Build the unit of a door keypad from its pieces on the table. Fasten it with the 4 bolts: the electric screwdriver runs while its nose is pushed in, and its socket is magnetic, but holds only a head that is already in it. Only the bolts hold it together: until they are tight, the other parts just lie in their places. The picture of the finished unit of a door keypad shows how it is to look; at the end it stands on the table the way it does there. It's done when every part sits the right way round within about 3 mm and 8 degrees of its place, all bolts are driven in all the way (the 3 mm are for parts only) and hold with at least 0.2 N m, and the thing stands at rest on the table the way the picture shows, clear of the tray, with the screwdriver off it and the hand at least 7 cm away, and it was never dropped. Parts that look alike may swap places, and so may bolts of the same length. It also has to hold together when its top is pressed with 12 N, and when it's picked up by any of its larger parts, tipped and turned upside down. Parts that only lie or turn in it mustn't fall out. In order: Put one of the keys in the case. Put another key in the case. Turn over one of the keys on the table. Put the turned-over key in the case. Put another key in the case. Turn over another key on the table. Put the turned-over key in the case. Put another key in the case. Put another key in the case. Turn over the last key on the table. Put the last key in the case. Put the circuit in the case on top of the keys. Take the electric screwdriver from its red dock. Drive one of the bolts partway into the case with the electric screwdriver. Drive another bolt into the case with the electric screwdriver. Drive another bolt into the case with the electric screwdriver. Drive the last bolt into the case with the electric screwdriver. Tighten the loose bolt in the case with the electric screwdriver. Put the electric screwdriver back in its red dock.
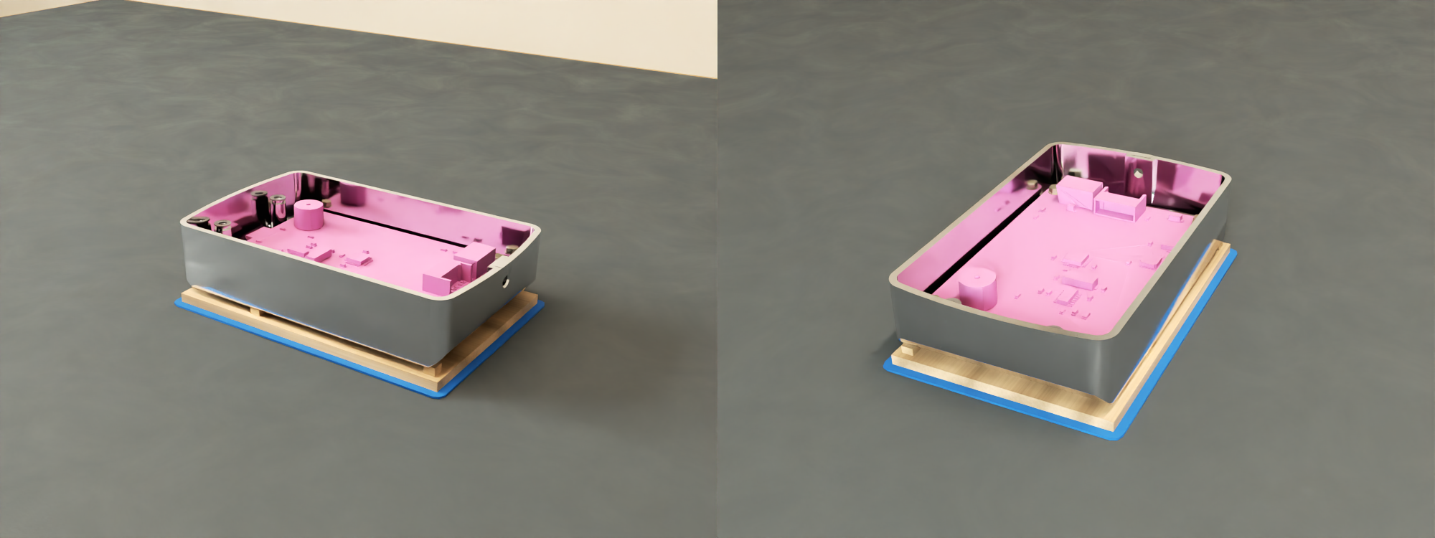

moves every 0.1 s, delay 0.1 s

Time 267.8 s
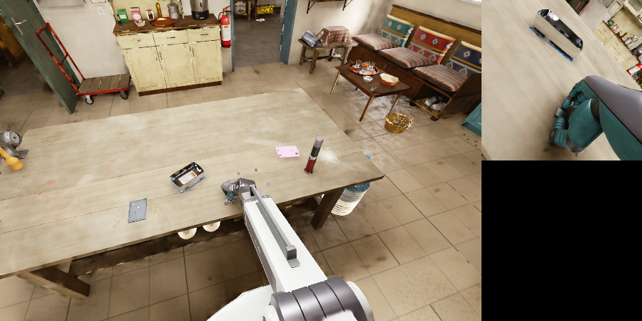C548 R488728398500600501441500581002t517533604i518564604m506536587r492531578l481533570e514667356

Rt500502500i500496500
Rt500503500i500496500
Rt500499500i500499500
R501503501t501501499i501498499m500499498r500499498l501499498
Rm500498496r500499496l502499496
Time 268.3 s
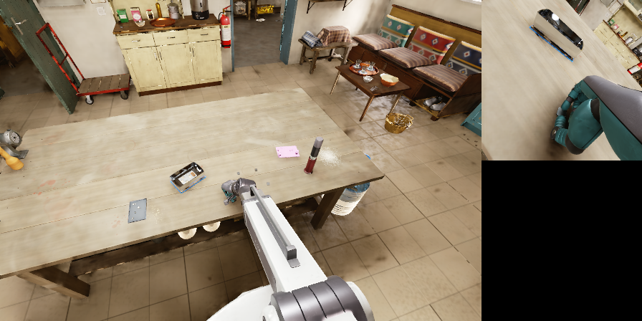C548 R488728398500600500441500581000t517534604i519560604m506536587r492531578l481533570e514667356

Rt500503498i500497499m500498496r500499496
Rt500503499m500498496r500499496l501499496
Rm500498496r500499496l501499496
Rm500499496r500499496
Rm500499496r500499496l501500497
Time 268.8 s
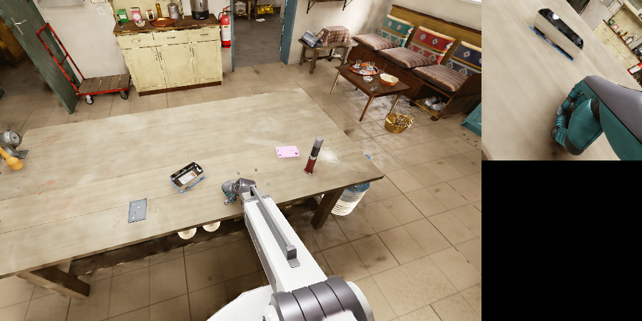C548 R488729398500600500441500581000t518535603i519560603m506533581r492530573l483531564e514667356

R500503501m500500497r500500496
Rm500500497
Rr500500497
Rm500500498
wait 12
R500502500
R500501500
R500500501
hold
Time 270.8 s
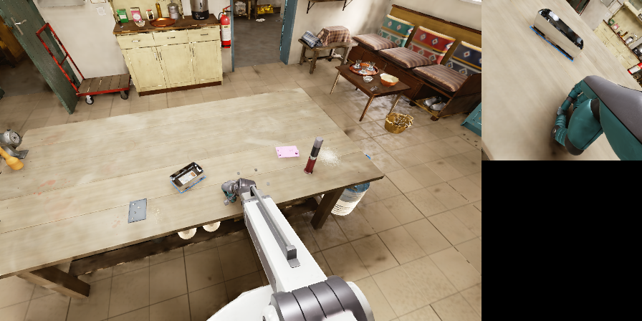C548 R488728398500600500441500581000t518536603i519560603m507533575r492529568l483531560e514667356

R500500501
R500500501
R500499501
R501499501t500503499i500497500
R501498501i500497499
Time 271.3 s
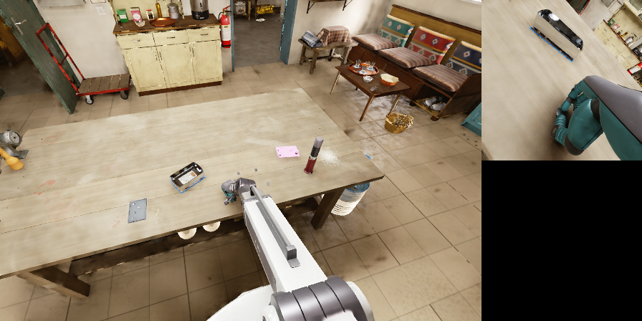C548 R488728398500600500441500581000t518536603i519559603m507533575r492529568l483531560e514666356

R499495501
R498490502500501500500i501496498
R494485504500505499500
R488480506499509499500
R482480507498512498500
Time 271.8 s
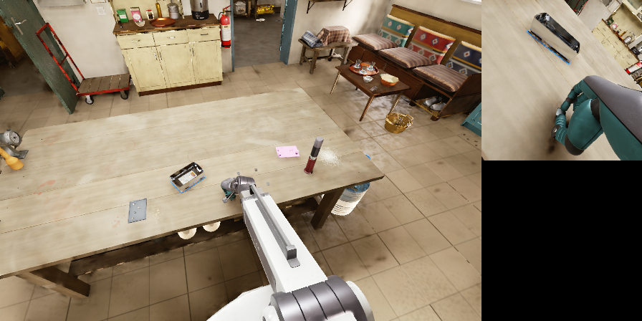C548 R487723399501600500445501584000t517537604i519558604m507533575r492529568l483531560e510661356

R480483508498513497500
R479486508498514497500
R478487509498515498500
R478488508498516498500
R478489509498516498500
